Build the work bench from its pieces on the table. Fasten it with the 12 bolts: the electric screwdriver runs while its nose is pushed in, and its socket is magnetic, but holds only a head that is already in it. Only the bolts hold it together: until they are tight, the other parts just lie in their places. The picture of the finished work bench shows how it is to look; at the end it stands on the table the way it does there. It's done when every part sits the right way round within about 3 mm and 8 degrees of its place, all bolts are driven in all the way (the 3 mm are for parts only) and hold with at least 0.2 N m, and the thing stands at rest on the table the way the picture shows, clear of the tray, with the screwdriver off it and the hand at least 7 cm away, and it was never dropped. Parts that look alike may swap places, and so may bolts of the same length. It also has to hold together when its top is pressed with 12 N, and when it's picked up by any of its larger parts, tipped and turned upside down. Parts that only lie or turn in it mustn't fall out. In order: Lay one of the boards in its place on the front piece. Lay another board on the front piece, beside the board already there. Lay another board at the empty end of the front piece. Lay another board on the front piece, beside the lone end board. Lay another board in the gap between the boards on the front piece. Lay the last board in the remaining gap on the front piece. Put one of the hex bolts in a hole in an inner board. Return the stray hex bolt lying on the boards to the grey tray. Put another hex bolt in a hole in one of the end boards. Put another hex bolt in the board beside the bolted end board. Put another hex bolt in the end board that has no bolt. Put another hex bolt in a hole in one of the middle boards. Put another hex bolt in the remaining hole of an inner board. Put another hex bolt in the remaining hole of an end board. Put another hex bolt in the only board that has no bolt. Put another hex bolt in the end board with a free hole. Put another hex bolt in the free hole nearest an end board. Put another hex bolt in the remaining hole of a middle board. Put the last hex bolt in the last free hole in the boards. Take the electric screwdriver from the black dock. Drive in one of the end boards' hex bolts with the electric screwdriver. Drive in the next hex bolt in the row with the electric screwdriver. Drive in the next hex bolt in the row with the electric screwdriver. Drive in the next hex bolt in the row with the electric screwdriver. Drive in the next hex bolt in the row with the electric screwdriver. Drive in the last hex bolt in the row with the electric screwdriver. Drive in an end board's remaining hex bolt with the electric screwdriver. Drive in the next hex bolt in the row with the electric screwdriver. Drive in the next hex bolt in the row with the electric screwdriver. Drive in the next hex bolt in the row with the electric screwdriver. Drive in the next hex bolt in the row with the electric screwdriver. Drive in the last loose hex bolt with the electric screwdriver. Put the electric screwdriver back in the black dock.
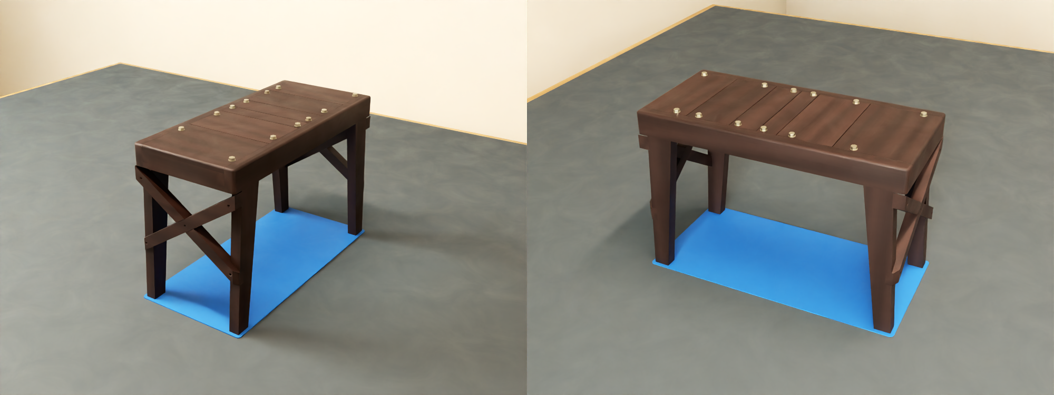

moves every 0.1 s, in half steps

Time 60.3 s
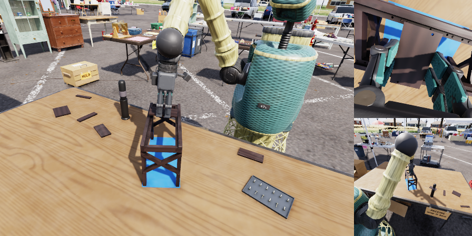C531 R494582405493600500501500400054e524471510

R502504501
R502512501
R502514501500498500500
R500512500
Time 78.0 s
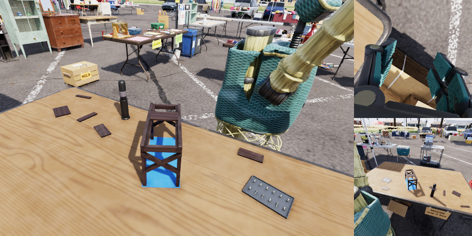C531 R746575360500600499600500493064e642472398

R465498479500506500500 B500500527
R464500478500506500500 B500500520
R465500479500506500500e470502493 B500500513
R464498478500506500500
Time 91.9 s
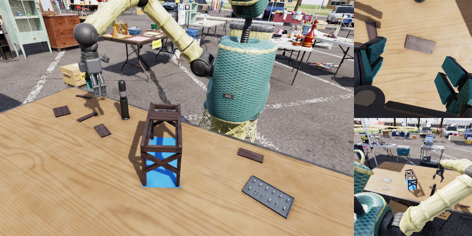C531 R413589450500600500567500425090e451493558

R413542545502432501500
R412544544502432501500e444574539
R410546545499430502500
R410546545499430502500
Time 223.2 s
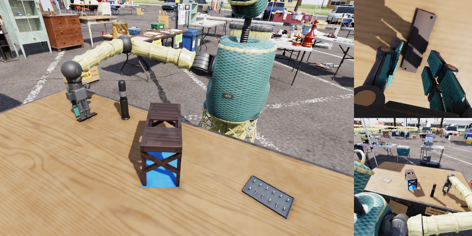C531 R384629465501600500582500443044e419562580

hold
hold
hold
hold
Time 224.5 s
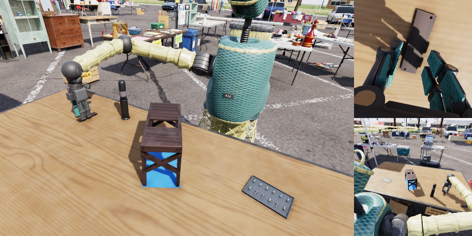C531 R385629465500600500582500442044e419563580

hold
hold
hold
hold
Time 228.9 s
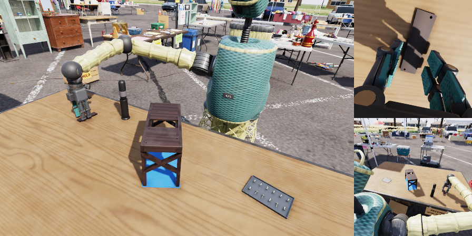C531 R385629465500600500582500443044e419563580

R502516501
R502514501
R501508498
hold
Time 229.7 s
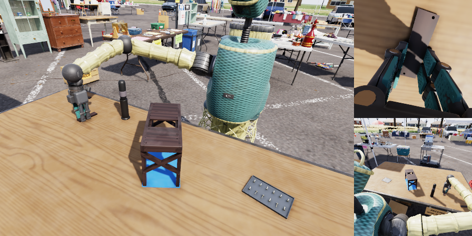C531 R385632465500600500582500443028e419563580

hold
hold
R500498500
hold
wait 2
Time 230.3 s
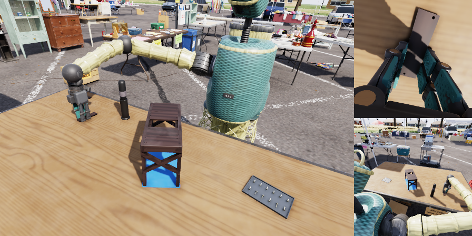C531 R384632465500600500582500442028e419563580

hold
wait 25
R503494500
R503486500
R508476494
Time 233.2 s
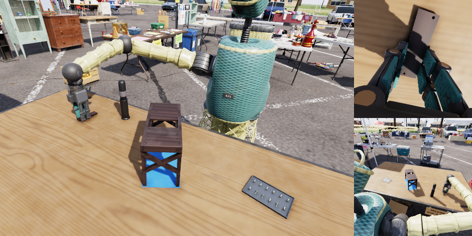C531 R385630465500600500582500442028e419563580

R520466485502502501500
R537458471502504501500
R555456460500506500500
R566454449499510502500e498476467
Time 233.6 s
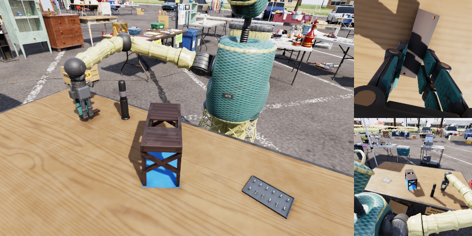C531 R393622458500600500580500439028e419558576

R574450442500514503500
R578448440502518501500
R578446438500520500500
R577442439499522502500e508460450
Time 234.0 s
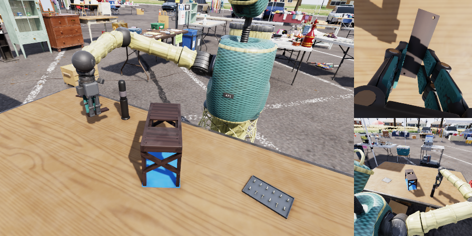C531 R410610445498600501570502429028e420550566

R574440439499524502500
R570440441498526499500
R573436441498526499500e516448443
R576432441499528502500
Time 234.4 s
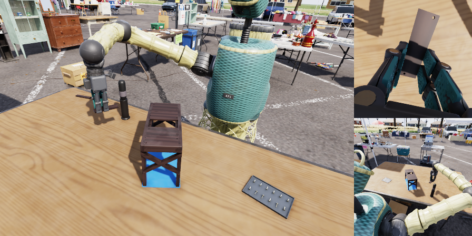C531 R426597432497600500555502417028e423539554

R574430442499528502500e522446440
R574432442499528502500
R576438443499528502500e530448439
R580446442499528502500
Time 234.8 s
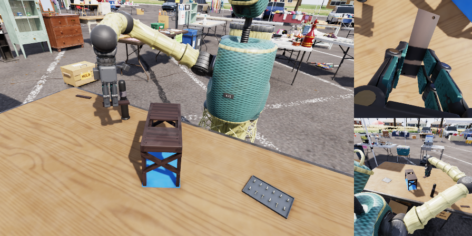C531 R442583420496600500536502407028e429527540

R584452440497528503500e535452436
R590460439497526503500
R591472441499524502500e539460431
R594484440499522502500
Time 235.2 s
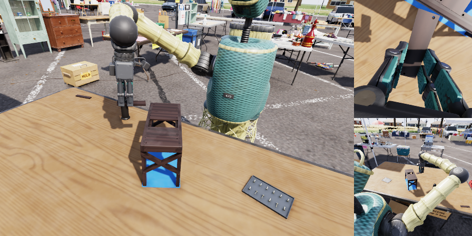C531 R461576407493600501517502401028e437517526

R596496442497520500500e542470431
R596502442497518500500
R593510442497514500500e543482429
R581516450499510502500
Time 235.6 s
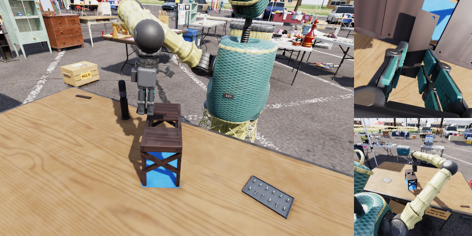C531 R482577394492600500505501400028e448510510

R566520461498508499500e529494449
R546518476498504499500
R522520490
R507516498
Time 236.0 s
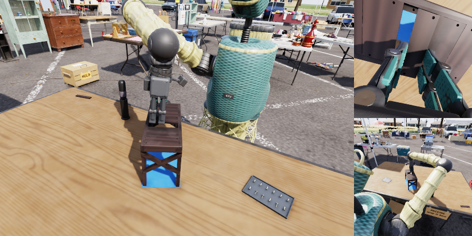C531 R490581390492600500502500400028e453509502

hold
hold
hold
R500500500
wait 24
R500502500
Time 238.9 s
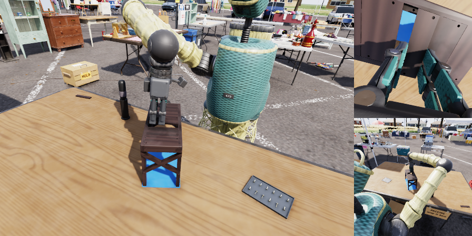C531 R490582390493600500502500400028e452510502

R500506500498502499500
R499510502
R499512502500500497500e490512502
R500510500
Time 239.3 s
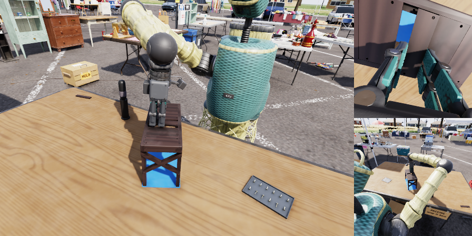C531 R490584390494600500501500400028e451511502

R500508500
R504504501
R506500499
hold
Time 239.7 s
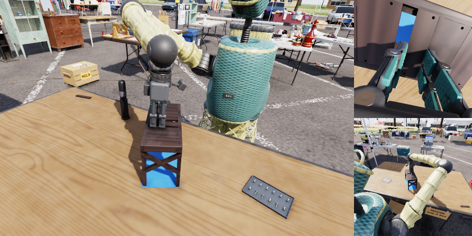C531 R490585390494600500501500400028e451511502

R501500498500500497500
hold
R500502500500500497500
R500502500500500497500
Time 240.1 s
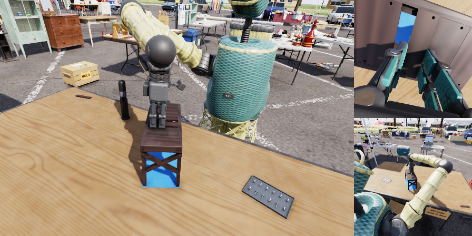C531 R490585390496600500501500400028e451512502

hold
hold
R503500500
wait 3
R502500501500500500514
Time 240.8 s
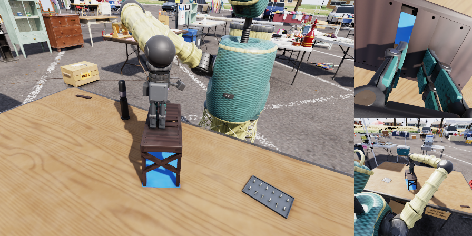C531 R490585390497600499502500400028e450512502

R502500501500500500509
hold
hold
hold
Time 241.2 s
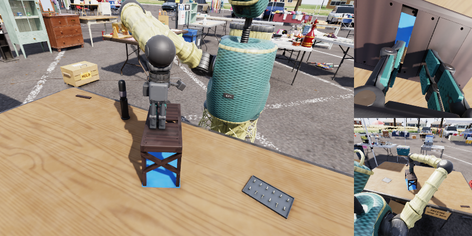C531 R490585390497600499502499400037e450512502

hold
hold
hold
hold
hold
hold
hold
hold
hold
hold
hold
hold
hold
R501500498
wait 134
R500496500
R500488500
R494480508
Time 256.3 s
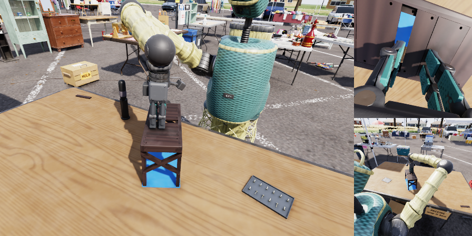C531 R490584390497600500502500400037e450512502

R479476522500498500500e484502526
R459476536501494498503
R439482551501486498503
R429488563500478500494e456520575
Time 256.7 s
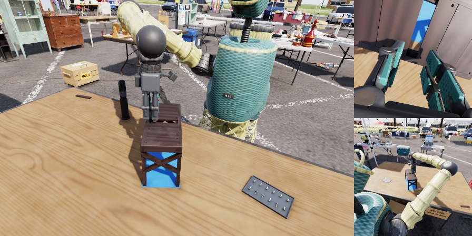C531 R481580397497600500507500400040e445512511

R423494571500472500500
R419498573503468500500e452532582
R421500572503464500500
R424504572502460501500e459540580
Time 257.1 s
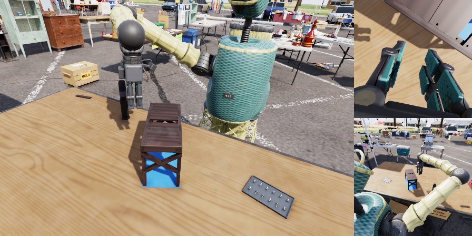C531 R464579412498600499530500405035e435519529

R423506574502456501500
R423508574503454500500e466546578
R424508572503450500500
R426510573503448503500e473552576
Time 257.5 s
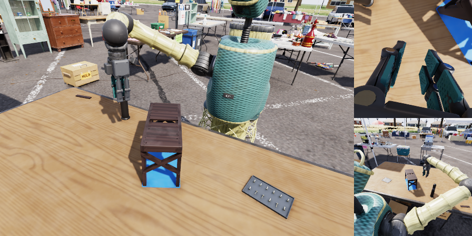C531 R447581428498600499561500421035e427529547

R426514573502446501500
R426520576503442500500
R428522578503440500500
R429524576502440501500e485560574
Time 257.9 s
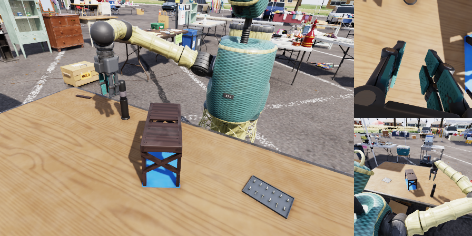C531 R431585445499600499589500453035e423541565

R430526577502440501500
R432530576503440503500
R433530577503440503500
R436530577503440500500
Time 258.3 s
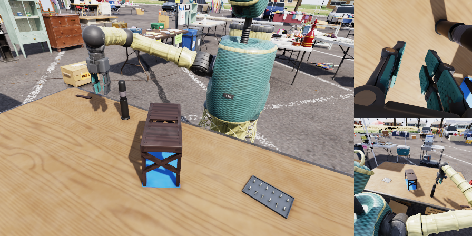C531 R416591461499600499600501497035e421554580

R435532578503438500500
R434532576502440501500
R434532576502442501500
R434534576502444501500
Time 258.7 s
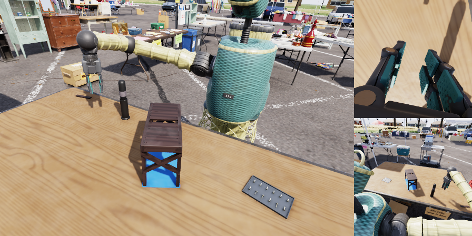C531 R401598478499600499591501541035e422567594

R433534577502446501500
R433532577502448501500
R435532578502450501500
R435534578502452501500
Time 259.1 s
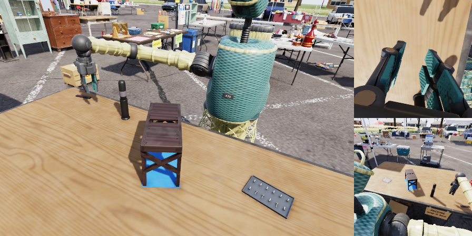C531 R386606495500600500568500573035e425580605

R434534576502456501500
R437532572502460501500
R441532571502464501500e516532531
R444530568502470501500
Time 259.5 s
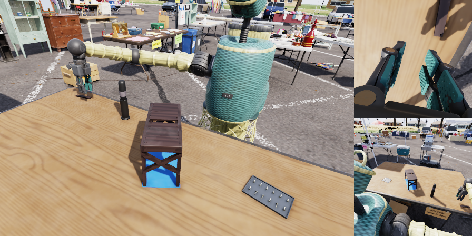C531 R372614512501600500543500591035e428589613

R447528563502476501500
R454524555500480503500
R464522546500486503500
R475524534502490504500
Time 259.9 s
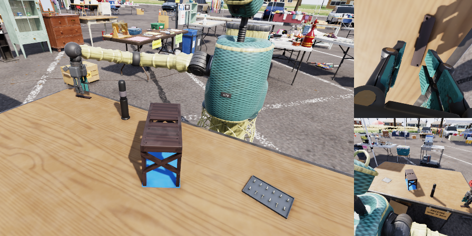C531 R360622525501600499528500596035e431594617

R486526520
R496524507502498501500
R504520501
R505514497
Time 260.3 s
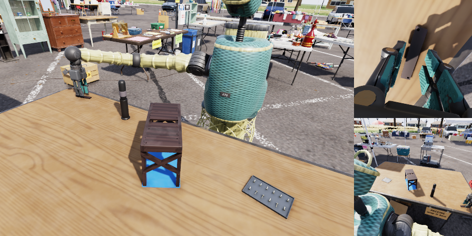C531 R357627528501600500525500597035e432596619

R505506497
hold
hold
hold
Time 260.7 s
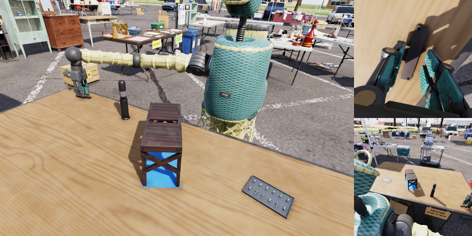C531 R358628528500600500526500597035e432597619

hold
hold
hold
hold
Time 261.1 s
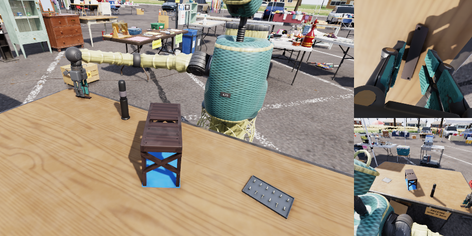C531 R358628528500600500526500597035e432596619

hold
hold
hold
hold
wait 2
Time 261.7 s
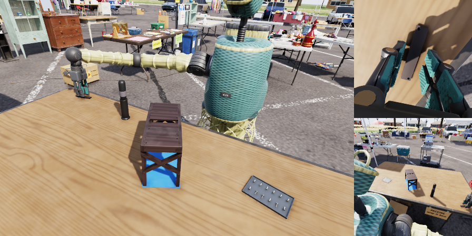C531 R357628528500600500526500597035e432596619

hold
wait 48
R501506498
R501514498
R503518500
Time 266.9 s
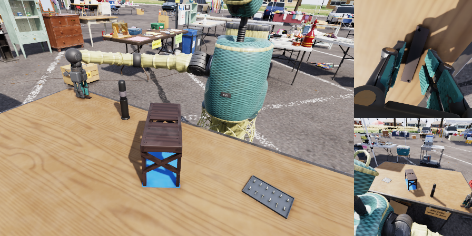C531 R357630528500600500526500597035e432597619

R503518500
hold
R503504500
R503500500500500500465
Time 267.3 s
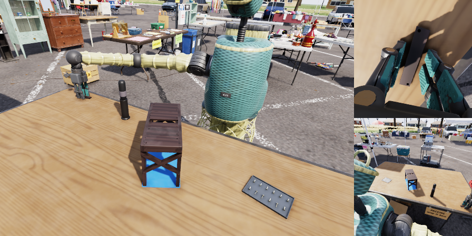C531 R357632528500600500526500597035e433597619

hold
R503500497
hold
hold
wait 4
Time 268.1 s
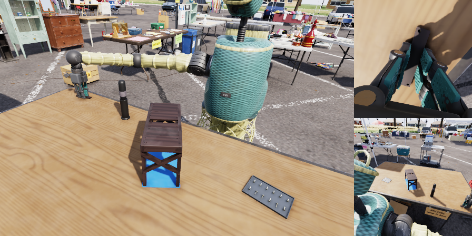C531 R357632528500600500526500597019e433597619

hold
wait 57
R503498500
R501492498
R505484494
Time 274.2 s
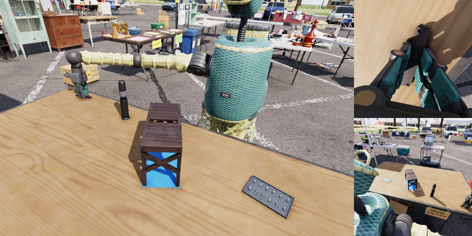C531 R357631528500600500526500597019e433597619

R512478486
R521476478
R534478466
R545480452
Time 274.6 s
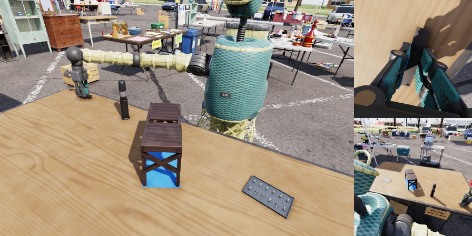C531 R362626522500600500526500597019e432595618

R554480438500498500500
R560478431
R564476426498496499500
R567474420
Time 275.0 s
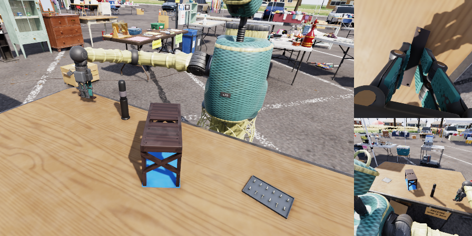C531 R373622510499600500524500597019e429589613

R569474420500496497500
R569472420500496497500
R565472422498494499500
R564470420498494499500
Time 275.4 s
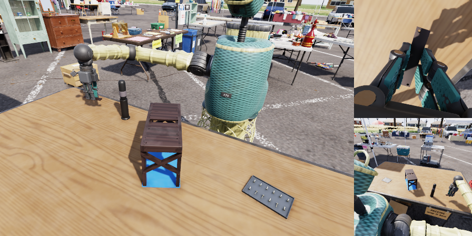C531 R390615490500600501520500598019e425579604

R564466420498494499500
R564464420
R561462423498496499500
R557460425498494499500
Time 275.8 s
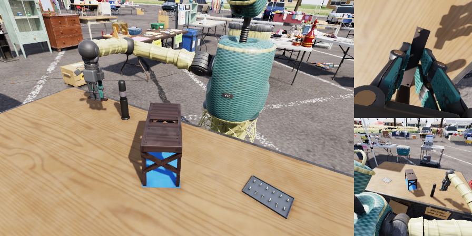C531 R405606473499600501517500599019e421567592

R555458428498492499500
R553456430500494497500
R554456433500494497500
R559456429498494499500
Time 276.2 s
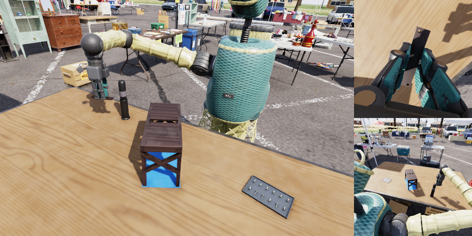C531 R417597458500600501512499599019e420554578

R564452426497494500500e502450432
R566452424500494500500
R568458424500494500500
R567460426498494499500e512452427
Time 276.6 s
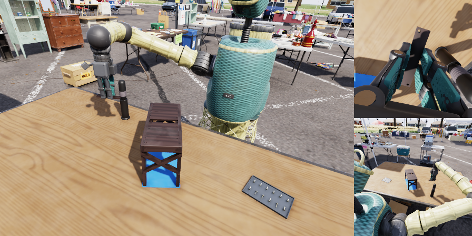C531 R432587441500600501507499600019e422542562

R570462428498494499500
R573468425498494499500
R575474422499496502500e521458421
R577478426499496502500
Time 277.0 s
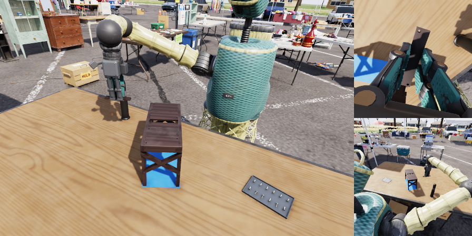C531 R447580425499600501503499600019e426532545

R579484428498496499500
R579490428498496499500e525472420
R580496426500496500500
R579502428500496500500
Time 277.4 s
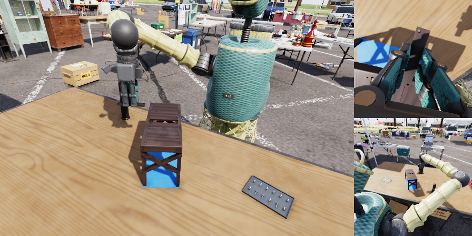C531 R464579409500600501500499600019e432525527

R580506432498496499500e533484423
R574508439
R558512449
R541514464e516500459
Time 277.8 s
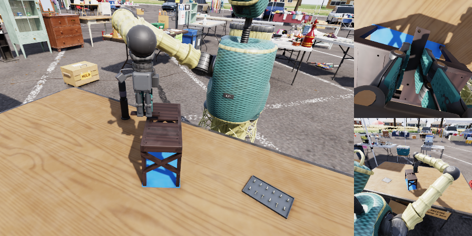C531 R479581397500600501499499600019e440521512

R523516482
R507514495
hold
hold
